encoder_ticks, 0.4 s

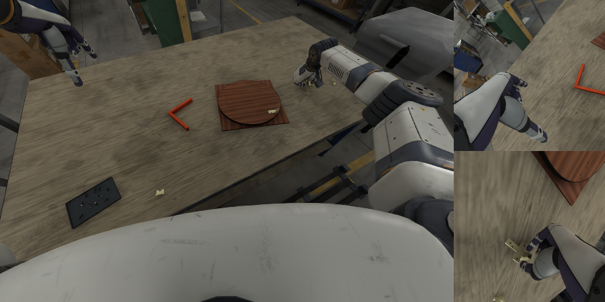R joints 75 42 -79 49 65 -58 -69, 726 -493 32, 25 -73 -64, 42 67 -60, 12, tips 15 27 124, 15 66 125, 7 43 74, -10 41 66, -22 39 60. L joints 96 64 -68 111 75 -89 44, 539 300 292, 0 0 -100, -100 0 0, 72, tips 15 12 123, 15 -106 124, 6 -43 74, -10 -40 66, -21 -39 60. Torso joints 586. Base. Camera 116 -9 520, 49 -6 -87, -13 -99 0
2904,2527,1154,2606,2792,1385,1260,12,15,27,124,15,66,125,7,43,74,-10,41,66,-22,39,60,3139,2778,1275,3307,2905,1039,2551,72,15,12,123,15,-106,124,6,-43,74,-10,-40,66,-21,-39,60,586,0,0,2048

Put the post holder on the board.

2903,2526,1154,2603,2792,1387,1257,6,15,31,124,15,61,125,7,43,74,-10,41,66,-22,39,60,3139,2778,1275,3307,2905,1039,2551,71,15,12,123,16,-106,124,6,-43,74,-10,-40,66,-21,-39,60,586,0,0,2048
